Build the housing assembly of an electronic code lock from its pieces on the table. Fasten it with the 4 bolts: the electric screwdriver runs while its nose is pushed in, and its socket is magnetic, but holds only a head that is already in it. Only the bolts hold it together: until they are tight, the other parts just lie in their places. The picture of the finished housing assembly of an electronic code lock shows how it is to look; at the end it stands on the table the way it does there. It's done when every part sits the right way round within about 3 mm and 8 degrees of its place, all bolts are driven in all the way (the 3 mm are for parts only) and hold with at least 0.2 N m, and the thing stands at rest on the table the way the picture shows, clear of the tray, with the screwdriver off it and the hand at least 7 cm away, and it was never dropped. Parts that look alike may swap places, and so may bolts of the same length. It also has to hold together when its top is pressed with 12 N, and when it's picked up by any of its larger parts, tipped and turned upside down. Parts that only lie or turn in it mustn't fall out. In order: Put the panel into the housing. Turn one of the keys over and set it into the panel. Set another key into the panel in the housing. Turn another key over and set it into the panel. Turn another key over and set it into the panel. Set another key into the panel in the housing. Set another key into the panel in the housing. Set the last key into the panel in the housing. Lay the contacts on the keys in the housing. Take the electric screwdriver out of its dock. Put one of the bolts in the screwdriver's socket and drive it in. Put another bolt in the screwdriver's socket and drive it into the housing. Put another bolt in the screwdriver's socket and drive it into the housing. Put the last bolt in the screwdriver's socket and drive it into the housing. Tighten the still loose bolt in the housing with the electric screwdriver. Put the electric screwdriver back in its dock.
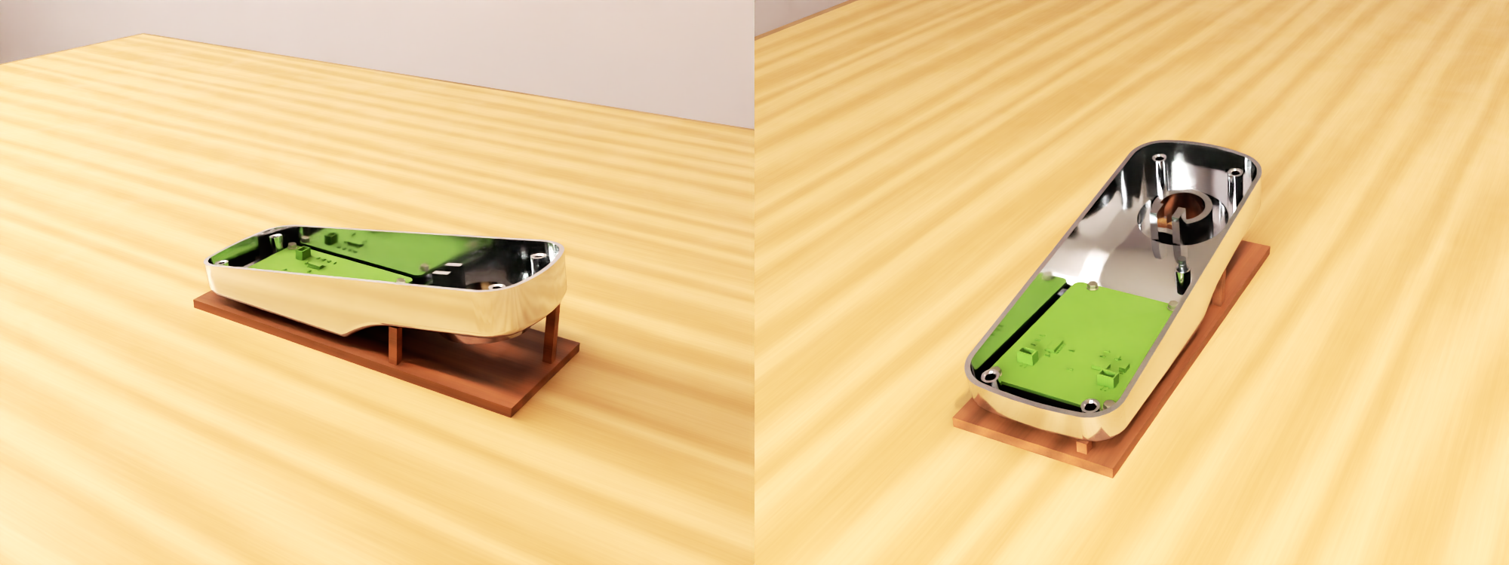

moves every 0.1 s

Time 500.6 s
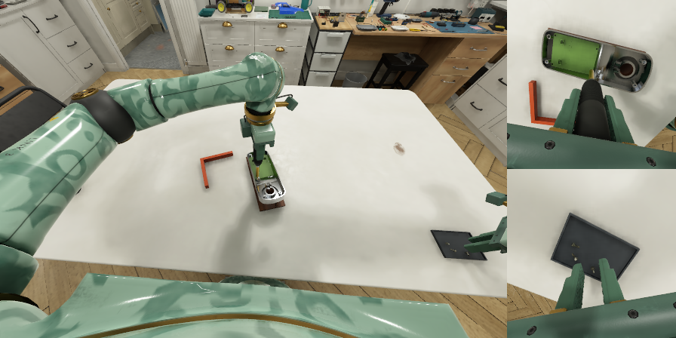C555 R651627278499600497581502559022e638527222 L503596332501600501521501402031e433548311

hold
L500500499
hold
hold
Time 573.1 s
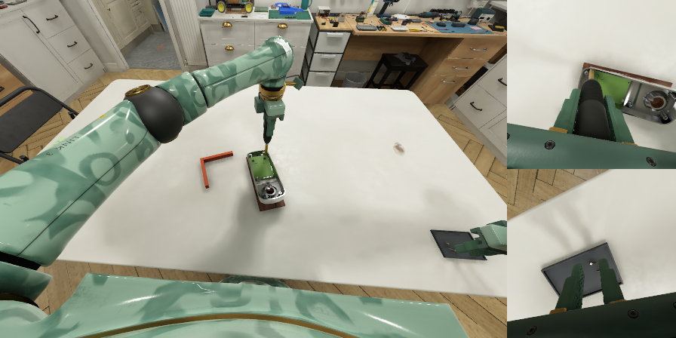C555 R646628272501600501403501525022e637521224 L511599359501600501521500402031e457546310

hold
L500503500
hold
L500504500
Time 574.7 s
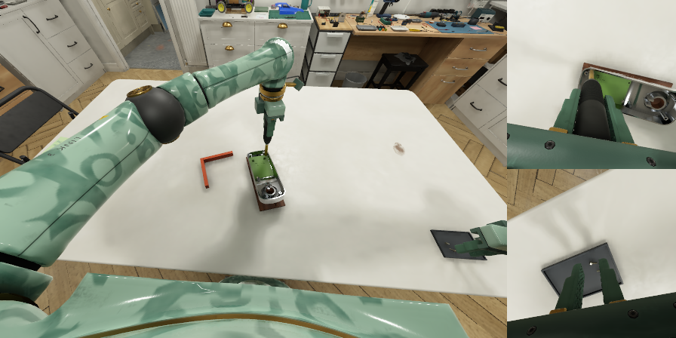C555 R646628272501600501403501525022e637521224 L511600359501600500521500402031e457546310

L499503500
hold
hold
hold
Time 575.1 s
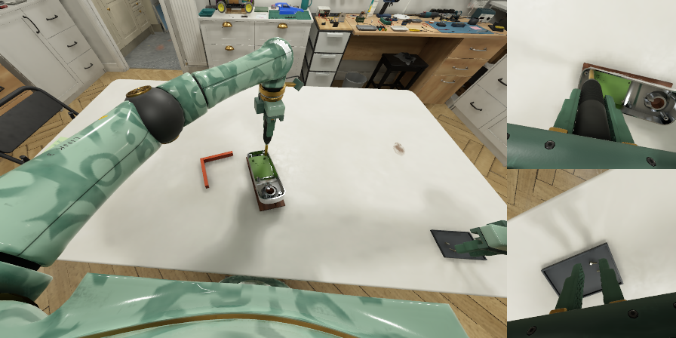C555 R646628272501600501403501525022e637521224 L511600359501600501521500402031e457546310

hold
hold
L500504500
hold
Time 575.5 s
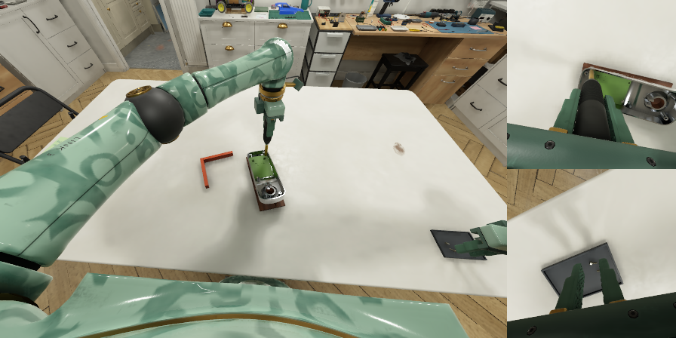C555 R646628272501600501403501525022e637521224 L511600359501600500521500402031e457546310

hold
hold
hold
hold
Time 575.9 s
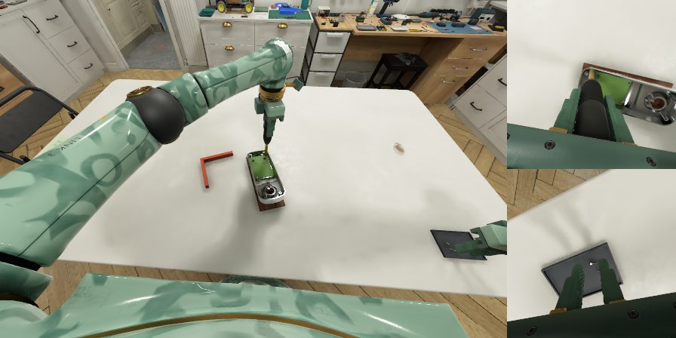C555 R646628272501600501403501525022e637521224 L511600359501600501522500402031e457546310

hold
hold
hold
hold
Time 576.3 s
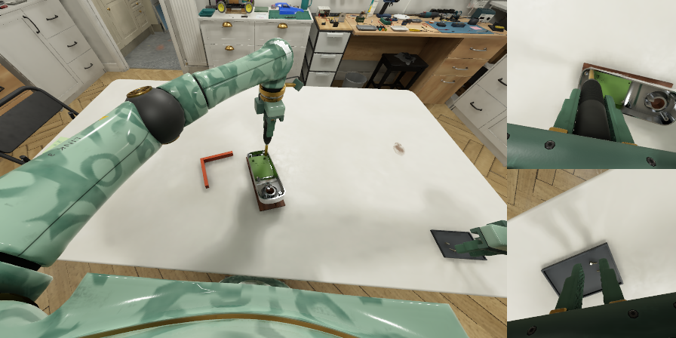C555 R646628272501600501403501525022e637521224 L511600359501600500521500402031e457546310

hold
hold
hold
hold
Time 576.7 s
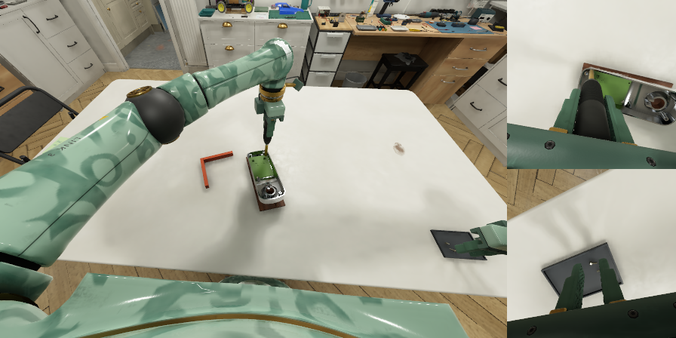C555 R646628272501600501403501525022e637521224 L511600359501600501521500402031e457546310

hold
hold
hold
hold
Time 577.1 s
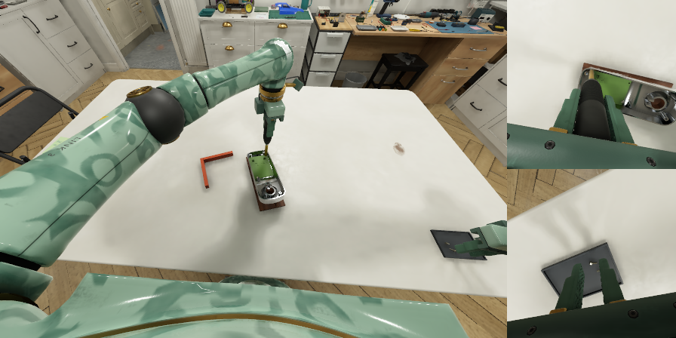C555 R646628272501600501403501525022e637521224 L511600359501600501521500402031e457546310

hold
hold
hold
hold
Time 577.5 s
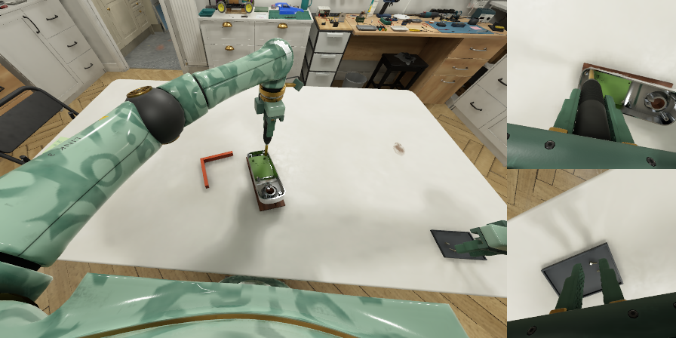C555 R646628272501600501403501525022e637521224 L511600359501600501521500402031e457546310

hold
hold
hold
hold
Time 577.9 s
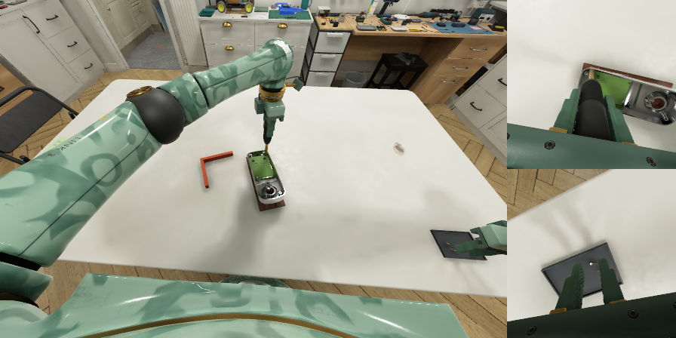C555 R646628272501600501403501525022e637521224 L511600359501600501521500402031e457546310

hold
hold
hold
hold
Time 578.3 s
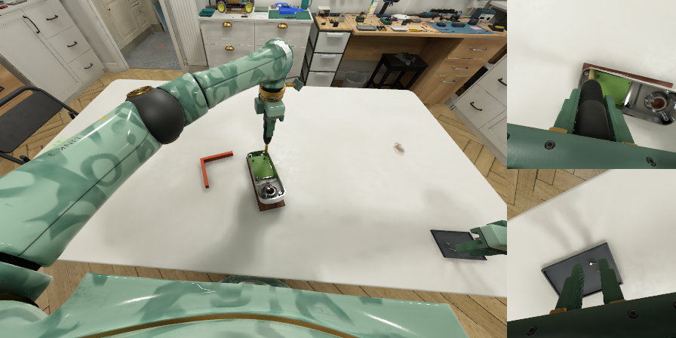C555 R646628272501600501403501525022e637521224 L511600359501600501521500402031e457546310

hold
hold
hold
hold
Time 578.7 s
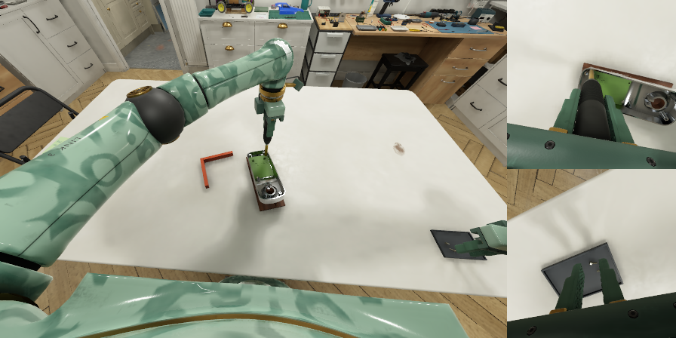C555 R646628272501600501403501525022e637521224 L511600359501600501521500402031e457546310

hold
hold
hold
hold
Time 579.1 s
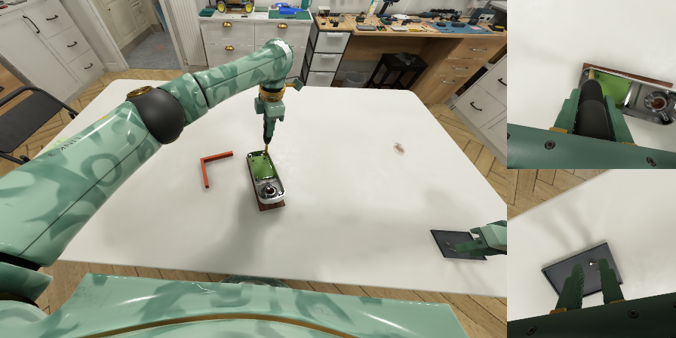C555 R646628272501600501403501525022e637521224 L511600359501600501521500402031e457546310

hold
hold
hold
hold
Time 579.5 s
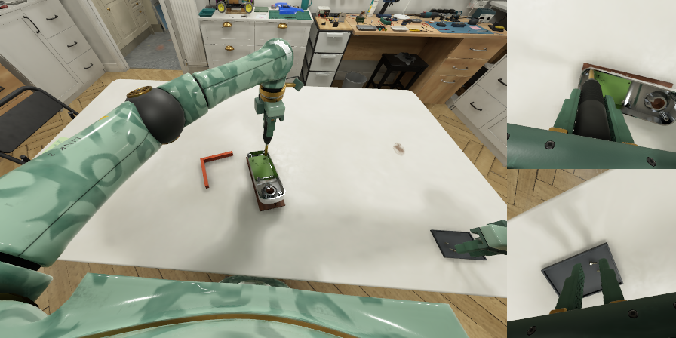C555 R646628272501600501403501525022e637521224 L511600359501600501521500402031e457546310

hold
hold
hold
hold
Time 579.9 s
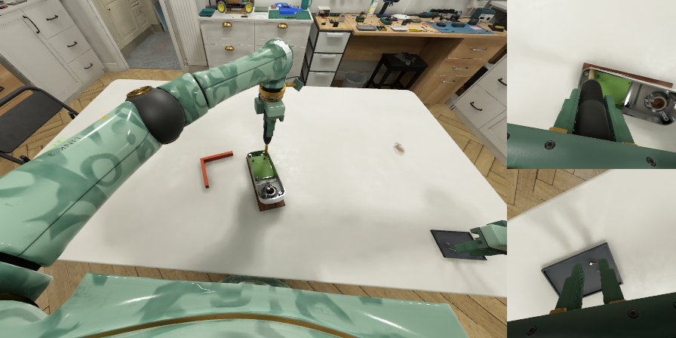C555 R646628272501600501403501525022e637520224 L511600359501600501521500402031e457546310

hold
hold
hold
hold
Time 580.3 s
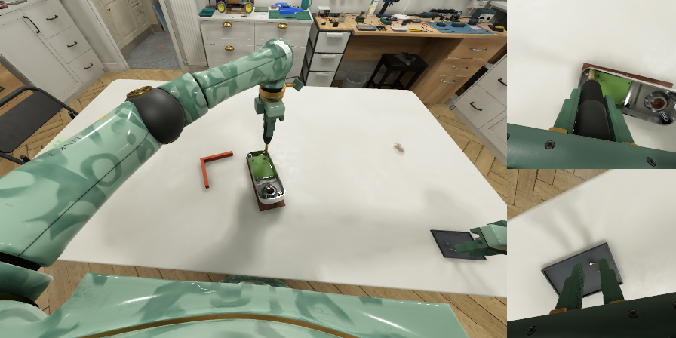C555 R646628272501600501403501525022e637520224 L511600359501600501521500402031e457546310

hold
hold
hold
hold
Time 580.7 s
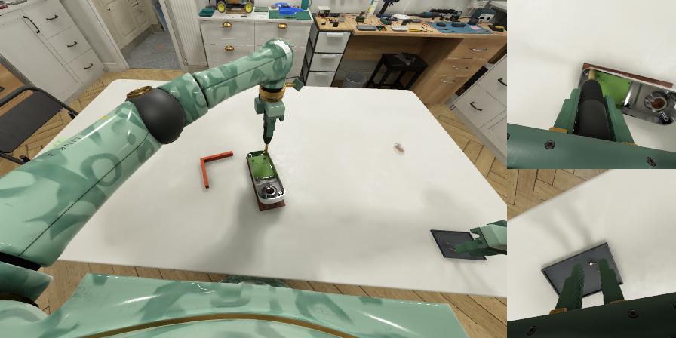C555 R646628272501600501403501525022e637520224 L511600359501600501521500402031e457546310

hold
hold
hold
hold
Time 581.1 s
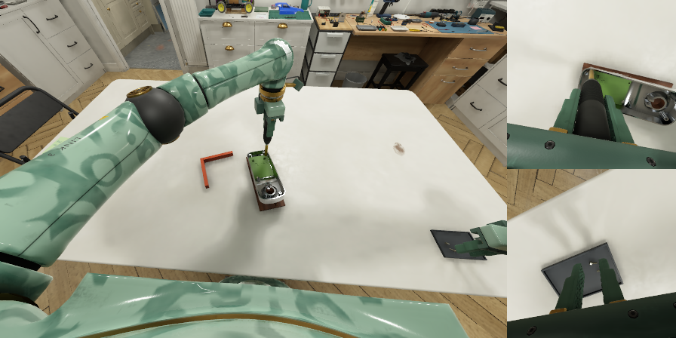C555 R646628272501600501403501525022e637520224 L511600359501600501521500402031e457546310

hold
hold
hold
hold
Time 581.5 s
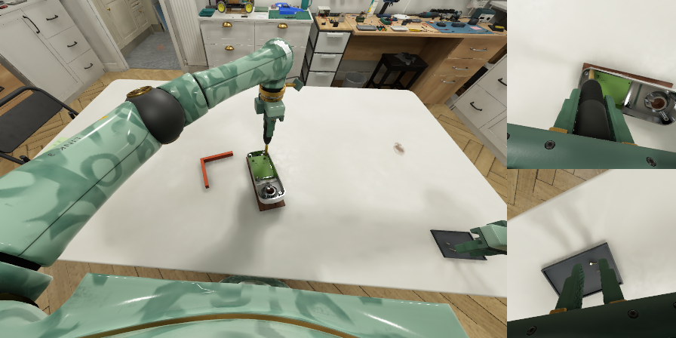C555 R646628272501600501403501525022e637520224 L511600359501600501521500402031e457546310

hold
hold
hold
hold
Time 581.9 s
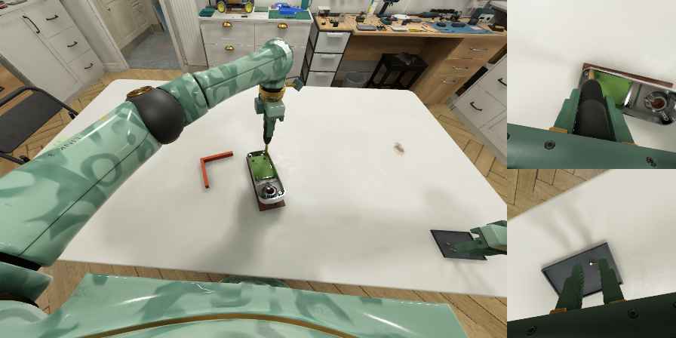C555 R646628272501600501403501525022e637520224 L511600359501600501521500402031e457546310

hold
hold
hold
hold
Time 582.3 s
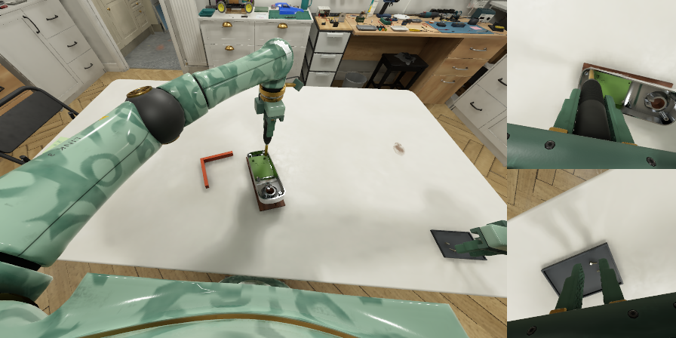C555 R646628272501600501403501525022e637520224 L511600359501600501521500402031e457546310

hold
hold
hold
hold
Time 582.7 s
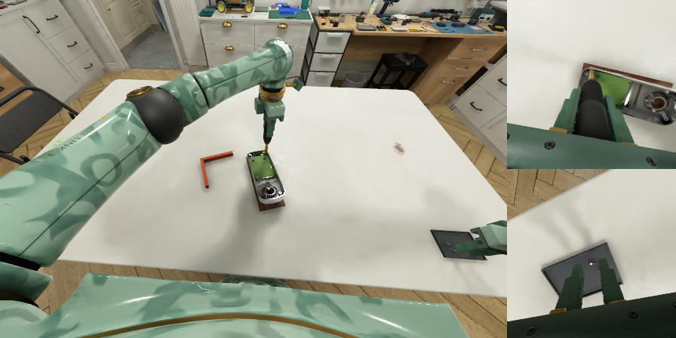C555 R646628272501600501403501525022e637520224 L511600359501600501521500402031e457546310

hold
hold
hold
hold
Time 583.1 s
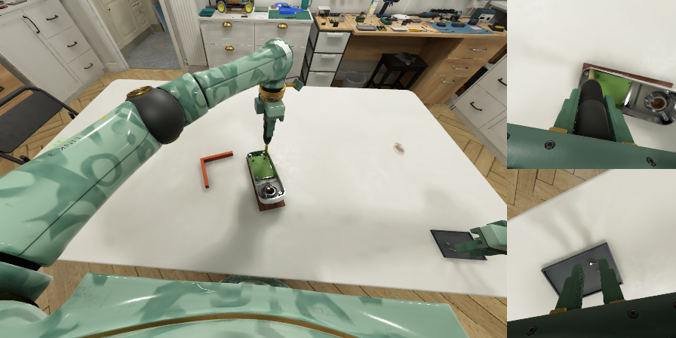C555 R646628272501600501403501525022e637520224 L511600359501600501521500402031e457546310

hold
hold
hold
hold
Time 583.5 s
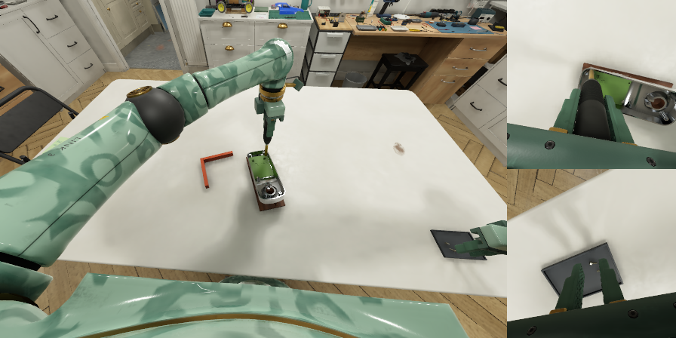C555 R646628272501600501403501525022e637520224 L511600359501600501521500402031e457546310

R500501501 L500502500
R500505503500501500500 L500499500
R500510504500502500500 L500494500
R500514503500502500500 L500486500
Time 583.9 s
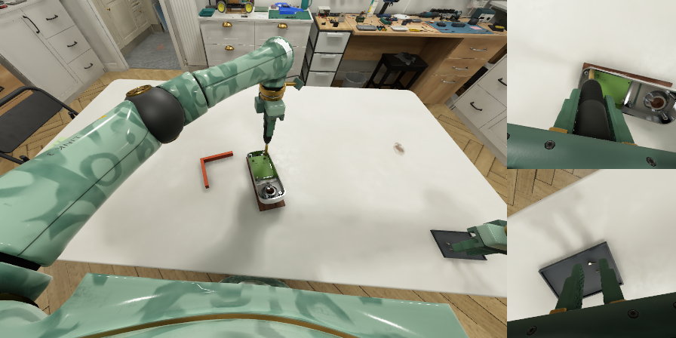C555 R646630273501600501404501526022e638523224 L511599359501600500521500402031e457545310

R500513501 L499474500
R500510500501501500500 L498459497
R500507499 L494454492
R499505499 L488456485
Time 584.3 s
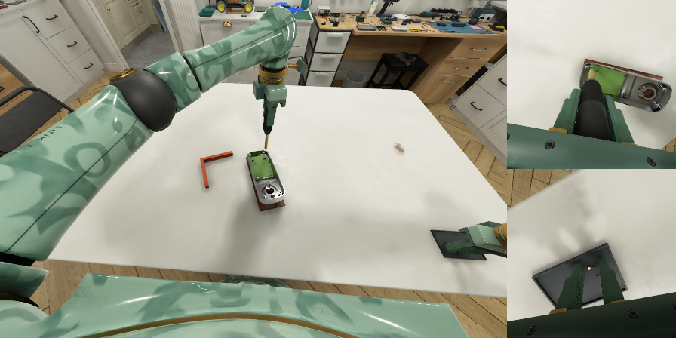C555 R646635274501600501404501528022e638527225 L510585358501600501521501402031e454538311

L480463477
R500500500 L473471469
L469478463
L467486461
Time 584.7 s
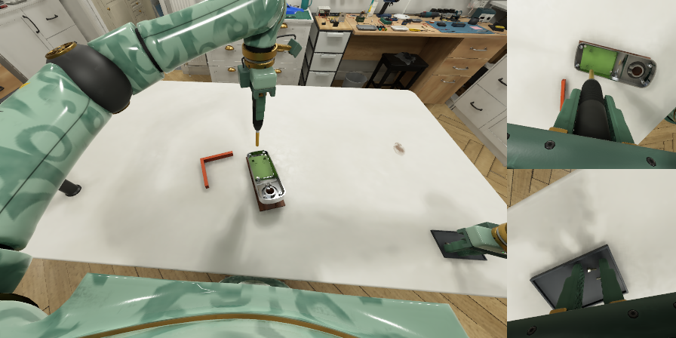C555 R646635274501600501404501528022e639527226 L500573346501600502521502402031e437532313

L466491460
L467492461
L471491464
L478490473
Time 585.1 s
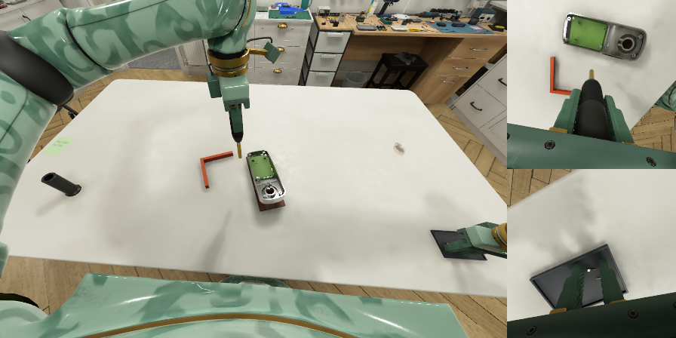C555 R646635274501600501404501528022e639527226 L488569331502600502521501402031e419527309

L486489482
L492489490499500500500
L496490495
L498493497
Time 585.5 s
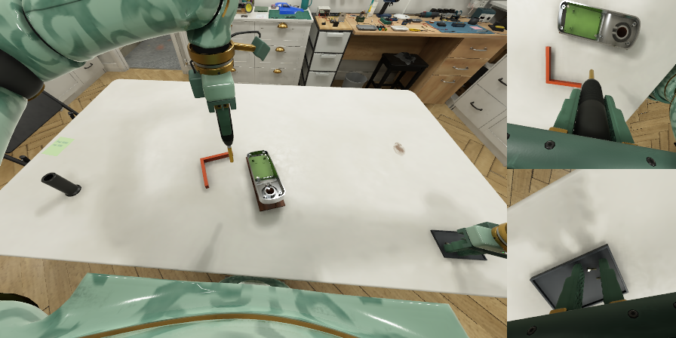C555 R646635274501600501404501528022e639527225 L483566325501600501521501402031e414524307

L499496499
hold
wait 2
L500498499
hold
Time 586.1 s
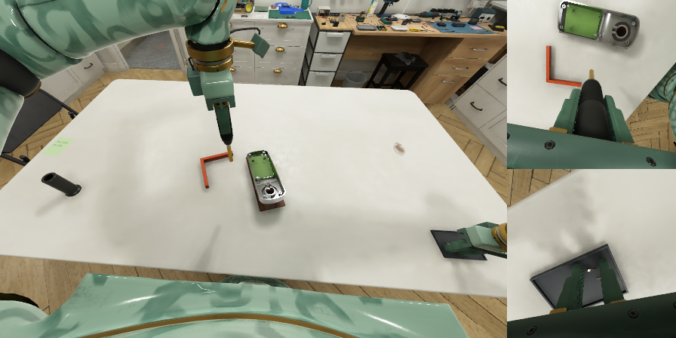C555 R646635274501600501404501528022e639527225 L483565325501600501521500402031e414523307

R500499499500500500497
R499499499500500500509
R499500500500500500497
R500500500
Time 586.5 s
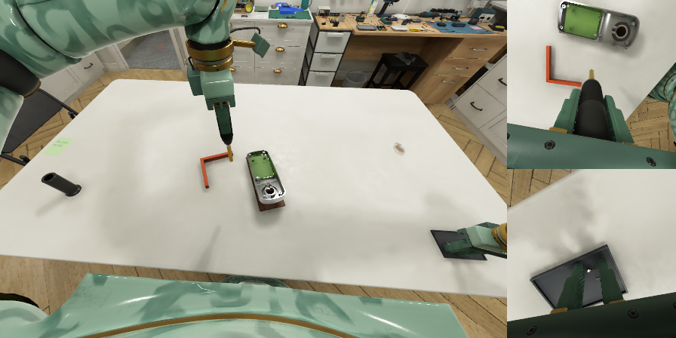C555 R646635274501600501404501528017e639527226 L483565325501600501521501402031e414523307

R500500500500500500497
R500499499
R500499499500500500497
hold
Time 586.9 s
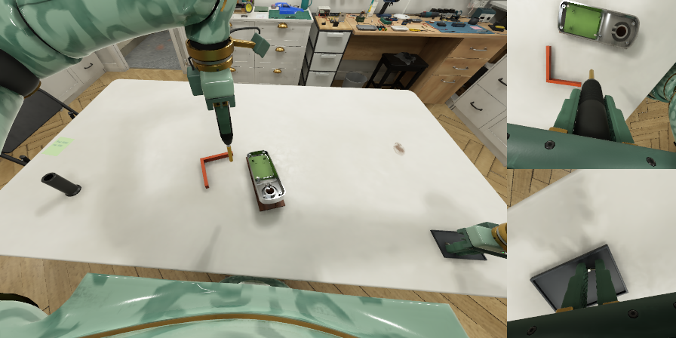C555 R646635274501600501404501528012e639527225 L483565325501600501521500402031e414523307

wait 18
R500500500
R502500500
R505500499
R506500499
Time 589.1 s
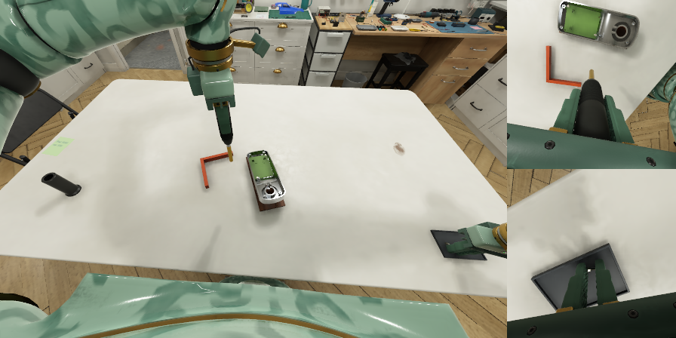C555 R647635274501600501404501528012e639527226 L483565325501600501521500402031e414523307

R507499499
R506499499
R506500499
R506500499
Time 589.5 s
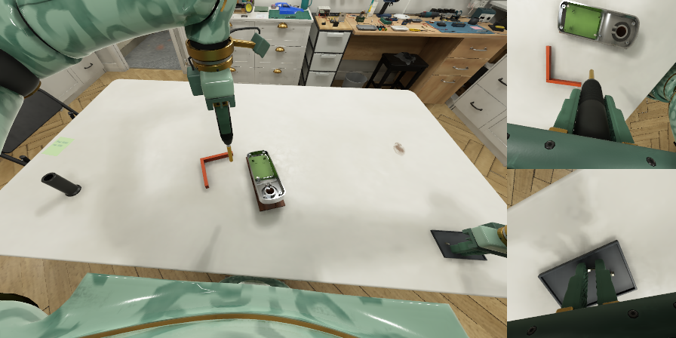C555 R649635273501600501404501528012e639528226 L483565325501600501521500402031e414523307

R505499499
R504499499
hold
hold
